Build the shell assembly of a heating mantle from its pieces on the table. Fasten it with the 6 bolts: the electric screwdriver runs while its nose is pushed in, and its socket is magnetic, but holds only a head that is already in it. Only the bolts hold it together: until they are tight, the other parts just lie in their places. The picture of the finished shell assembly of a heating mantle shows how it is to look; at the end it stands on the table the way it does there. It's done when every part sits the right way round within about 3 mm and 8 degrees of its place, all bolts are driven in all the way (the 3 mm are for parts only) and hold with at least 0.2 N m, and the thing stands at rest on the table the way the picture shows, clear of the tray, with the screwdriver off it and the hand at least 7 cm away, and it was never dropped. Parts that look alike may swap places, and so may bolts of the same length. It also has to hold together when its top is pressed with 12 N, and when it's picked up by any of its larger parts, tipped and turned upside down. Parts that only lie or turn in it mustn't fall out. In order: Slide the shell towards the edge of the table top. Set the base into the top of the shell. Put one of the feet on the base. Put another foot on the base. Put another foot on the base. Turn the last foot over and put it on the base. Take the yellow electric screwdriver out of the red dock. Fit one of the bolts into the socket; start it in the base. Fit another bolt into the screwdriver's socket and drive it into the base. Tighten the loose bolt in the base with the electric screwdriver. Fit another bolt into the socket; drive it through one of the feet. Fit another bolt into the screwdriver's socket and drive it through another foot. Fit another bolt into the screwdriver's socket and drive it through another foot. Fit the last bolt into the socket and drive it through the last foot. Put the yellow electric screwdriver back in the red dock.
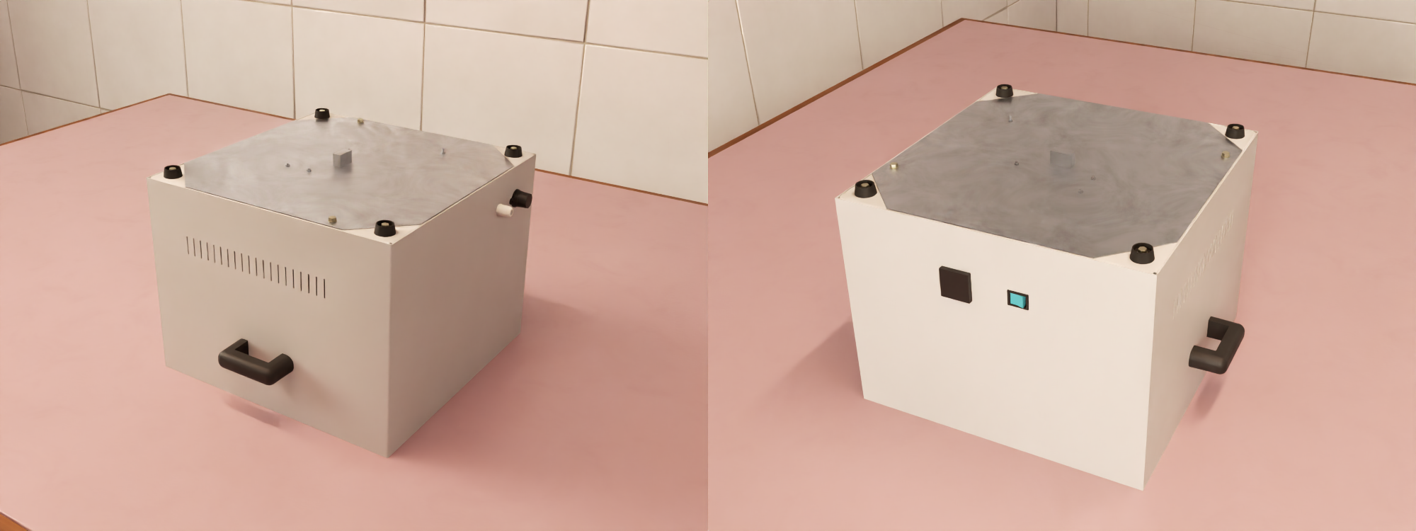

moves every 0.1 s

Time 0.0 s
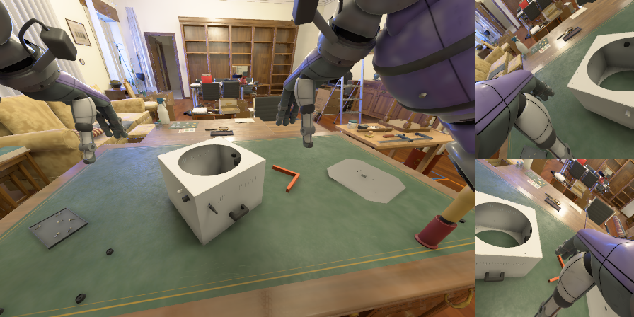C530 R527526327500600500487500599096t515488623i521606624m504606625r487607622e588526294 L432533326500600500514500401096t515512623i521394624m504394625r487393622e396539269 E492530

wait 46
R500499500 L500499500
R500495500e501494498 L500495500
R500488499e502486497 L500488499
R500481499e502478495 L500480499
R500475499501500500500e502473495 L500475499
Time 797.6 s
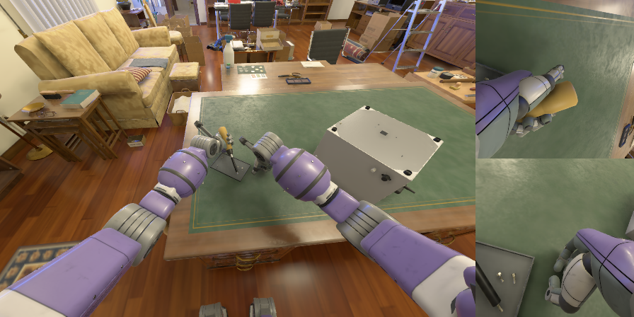C550 R519634345469594490564529572002t518535607i518559608m507543574r490540566e569589276 L496618385571505570532409474000t565404579i521469579m505473563r489472555e446587274 E495550

hold
hold
hold
hold
hold
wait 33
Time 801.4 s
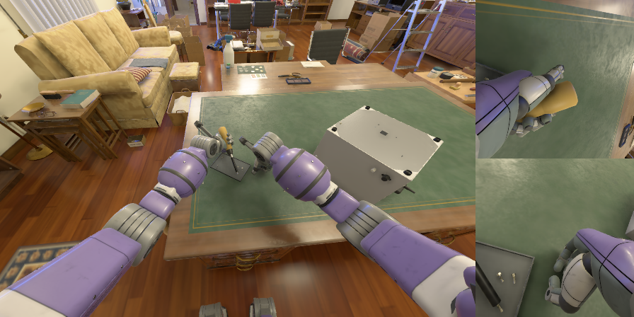C550 R519634345469594490564529572002t518535607i518559608m507543574r490540566e569589276 L496618385571505570532409474000t565404579i521469579m505473563r489472555e446587274 E495550

hold
hold
hold
hold
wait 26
R503493500501496500500 L500493500501500501500
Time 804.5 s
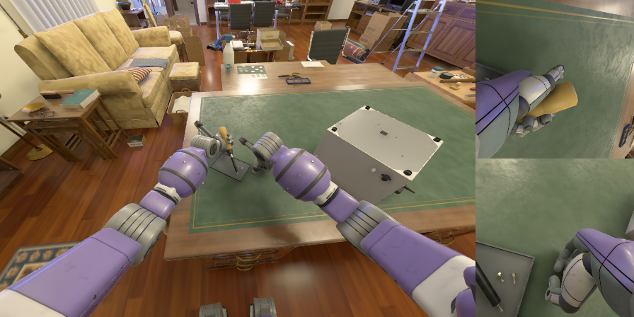C550 R519634345469594490564529572002t518535607i518559608m507543574r490540566e569589276 L496618385571505570532409474000t565404579i521469579m505473563r489472555e446587274 E495550

R507484501502492500500 L501484500503501502500
R510475503504487500500 L499473500506501502500
R511471505505484500500 L498466499508501503500
R507469507506483500500 L496461498510501504500
R503469510506482500500 L497458497512502504500e488501496
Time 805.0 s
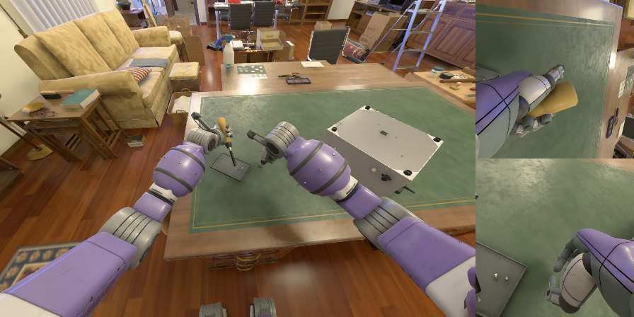C550 R523622347471595490545523586002t518535607i518559608m507543574r490540566e578585276 L495603384572500569536414463000t565404579i521469579m505473563r489472555e443589273 E495550

R499471512505481501500 L496460497512502504500
R498472514505481501500e511483511 L495460498512502504500
R496473515506482500500 L495459497513502504500
R495474515506482500500 L494459497513502504500
R494474514506482501500 L494460496513502504500e487497500
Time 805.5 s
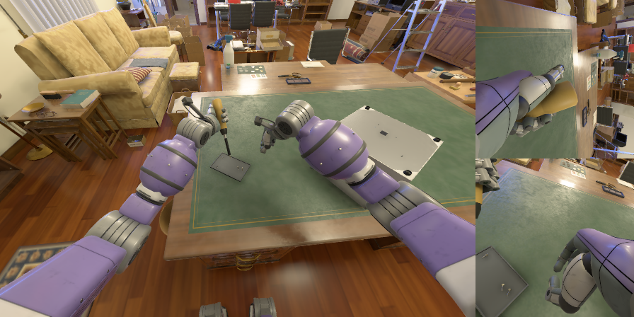C550 R522607354475596491513513598002t518535607i518559608m507543574r490540566e582577282 L493582383575489566540428443000t565404579i521469579m505473563r489472555e437589271 E495550

R494473515506482501500 L492460497513501504500
R493473515506482500500 L493461496513502504500
R492473515506481500500 L492460495514502504500
R490475514505482501500 L494462493515502505500e487495500
R488475514505482501500 L494464492515502505500
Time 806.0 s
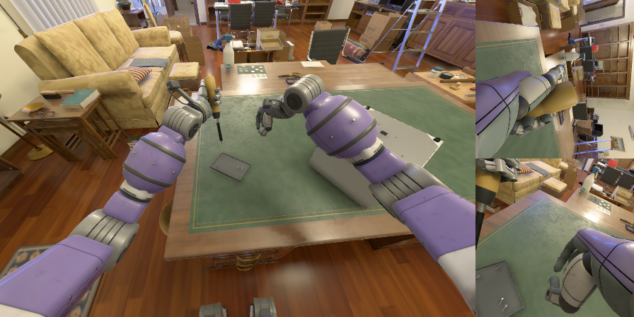C550 R518594362477597492480503598002t518535607i518559608m507543574r490540566e582570288 L489561380578479559542448426000t565404579i521469579m505473563r489472555e431587272 E495550

R486476514506482500500 L495467491515502505500
R484478513506482500500 L495469491515502505500
R481479513506482501500 L495470490515502505500
R478480514506482501500 L494471490515502505500
R475482513506482500500 L494473491514502504500e486494500
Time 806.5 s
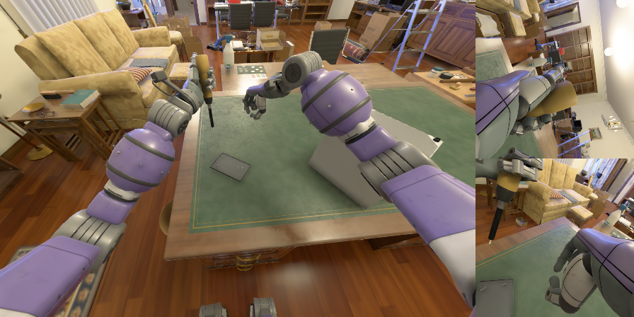C550 R509582370478597495449493586002t518535607i518559608m507543574r490540566e574563296 L486545374582471549543475413000t565404579i521469579m505473563r489472555e426585271 E495550

R473482512506482500500 L494473491514502504500
R475485511505484500500 L495477490513502504500
R479488509505486500500 L498482491511502504500
R487493505503491500500 L498489496506501502500
R495497502 L499495499502500501500
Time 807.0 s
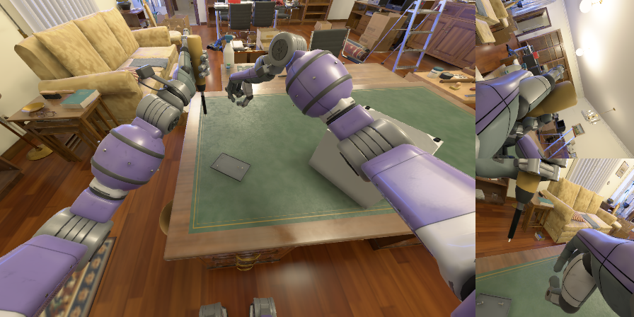C550 R498575375479598497428487568002t518535607i518559608m507543574r490540566e564556303 L485534370585466540541495409000t565404579i521469579m505473563r489472555e421582271 E495550

hold
R501500500
hold
hold
hold
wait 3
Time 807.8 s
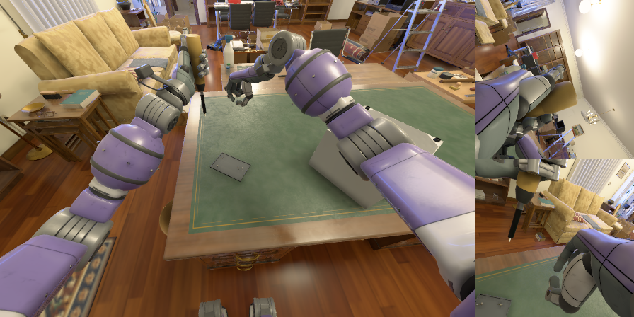C550 R497575375479598497428486568002t518535607i518559608m507543574r490540566e563556303 L484534370585466540541496409000t565404579i521469579m505473563r489472555e421582271 E495550

B500499500
B499497500
B499495500
L501499500 B498492500
B498490500
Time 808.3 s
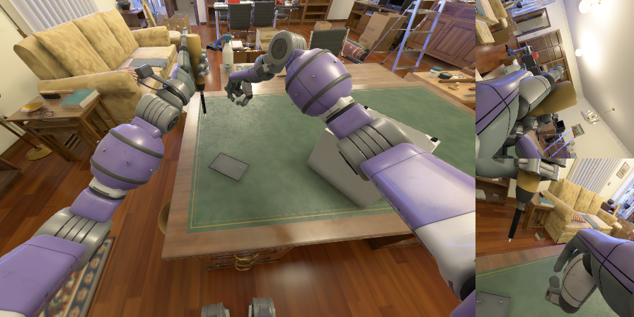C550 R498575375479598497428487568002t518535607i518559608m507543574r490540566e563556303 L484534370585466540541496409000t565404579i521469579m505473563r489472555e420582271 E495550

B497488500
B497487500
B496485500
B496482500
B495480500
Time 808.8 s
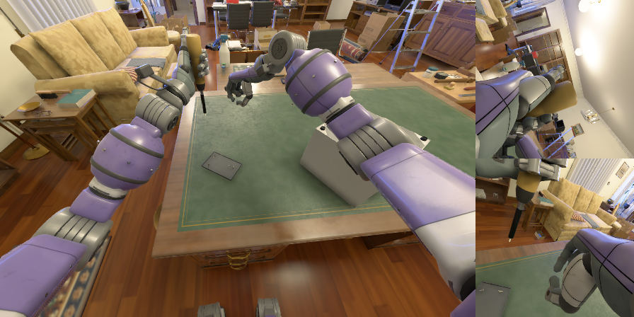C550 R498575375479598497428487568002t518535607i518559608m507543574r490540566e562556303 L484534370585466540541496409000t565404579i521469579m505473563r489472555e420582271 E495550

B495479500
B495478500
B494475500
B494473500
B493472500
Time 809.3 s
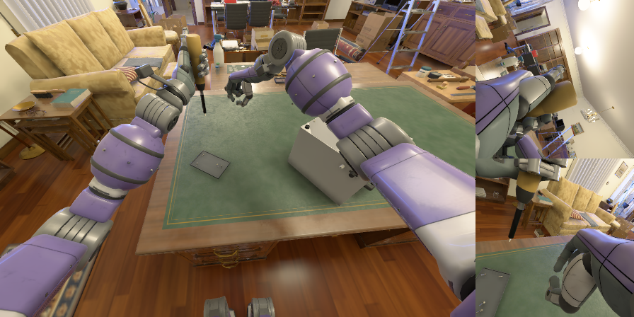C550 R497575375479598497428486568002t518535607i518559608m507543574r490540566e562556303 L484534370585466540541496409000t565404579i521469579m505473563r489472555e419582271 E495550

B493470500
B493469500
B492467500
B492466499
B492465499
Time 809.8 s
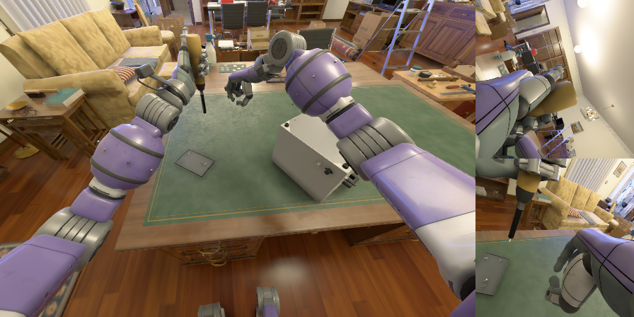C550 R497575375479598497428486568002t518535607i518559608m507543574r490540566e561556303 L484534370585466540541496409000t565404579i521469579m505473563r489472555e419582271 E495550

B492464500
B491462500
B491462500
B491461500
B490460500
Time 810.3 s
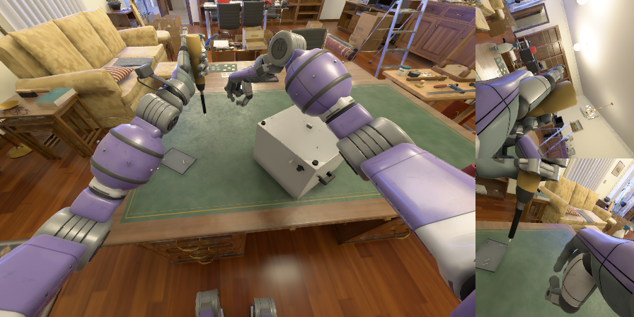C550 R498575375479598497428486568002t518535607i518559608m507543574r490540566e561556303 L484534370585466540541496409000t565404579i521469579m505473563r489472555e419582272 E495550

B490459500
B490459500
B491459500
B490458500
B490458500
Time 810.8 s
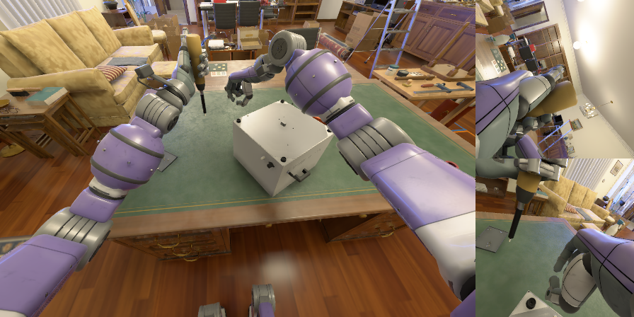C550 R497575375479598497428486568002t518535607i518559608m507543574r490540566e561556303 L484534370585466540541496409000t565404579i521469579m505473563r489472555e419582271 E495550

B490458500
B490458500
B490459500
B490459500
B490458500
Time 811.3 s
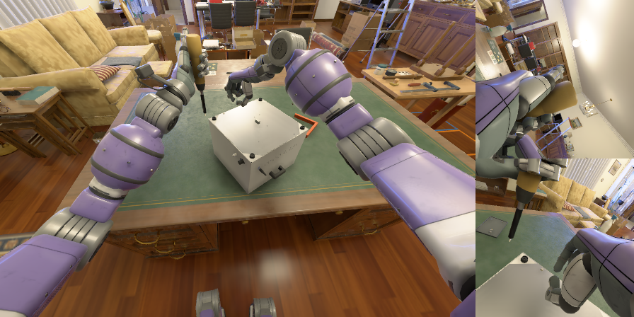C550 R498575375479598497428487568002t518535607i518559608m507543574r490540566e561556303 L484534370585466540541496409000t565404579i521469579m505473563r489472555e419582272 E495550

B490458499
B491459499
B491460500
B491462500
B491462500
